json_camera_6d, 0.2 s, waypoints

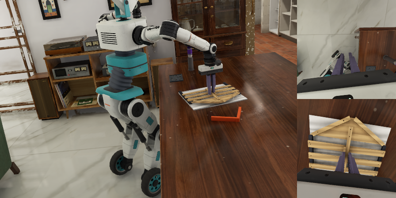R 368 -42 1672, 12 92 38, -97 19 -13, 12. L -65 -475 2266, 12 92 37, 99 -16 5, 20. Base. Camera 663, -13 -92 -37
{"right": {"position": [0.368, -0.042, 1.672], "rotation": [0.192, 0.349, -0.917, -0.974, 0.186, -0.133], "gripper": 0.012}, "left": {"position": [-0.065, -0.475, 2.266], "rotation": [-0.107, -0.362, 0.926, 0.986, -0.155, 0.053], "gripper": 0.020}, "base": [0.000, 0.000, 0.000]}

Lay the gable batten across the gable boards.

{"right": {"position": [0.368, -0.040, 1.673], "rotation": [0.192, 0.352, -0.916, -0.973, 0.187, -0.132], "gripper": 0.000}, "left": {"position": [-0.065, -0.475, 2.266], "rotation": [-0.107, -0.362, 0.926, 0.986, -0.155, 0.053], "gripper": 0.020}, "base": [0.000, 0.000, 0.000]}
